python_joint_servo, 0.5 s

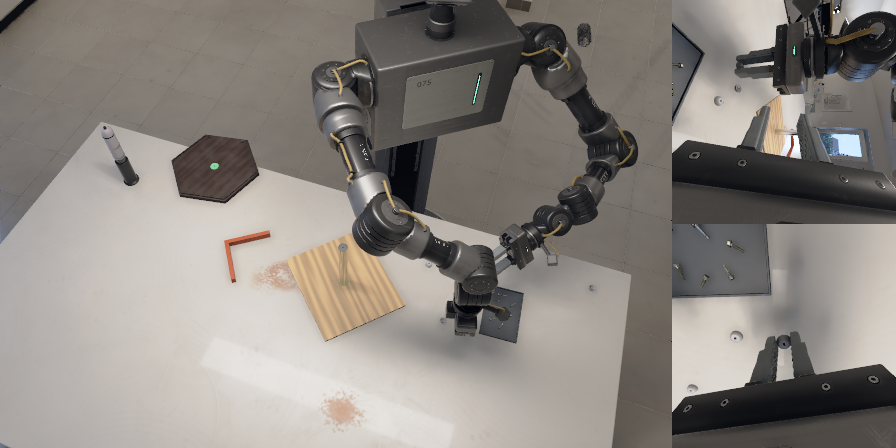R joints 88 5 -118 76 -61 5 -86, 554 -79 41, 0 2 -100, 93 -37 -1, 18. L joints 32 37 -56 113 -27 -5 -64, 469 11 146, 28 -93 -25, -27 -33 91, 36. Torso joints 737. Base. Camera 1056 -507 1402, -54 13 -83, 27 96 -3
right.servo_j([1.532, 0.085, -2.059, 1.320, -1.067, 0.086, -1.495])
right.gripper.move(0.018)
left.servo_j([0.554, 0.638, -0.975, 1.966, -0.469, -0.082, -1.110])
left.gripper.move(0.036)
torso.move(0.737)
base.move(0.000, 0.000, 0.000)

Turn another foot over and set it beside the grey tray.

right.servo_j([1.494, 0.055, -2.085, 1.261, -1.054, 0.075, -1.514])
right.gripper.move(0.015)
left.servo_j([0.706, 0.620, -1.127, 2.004, -0.643, -0.195, -1.522])
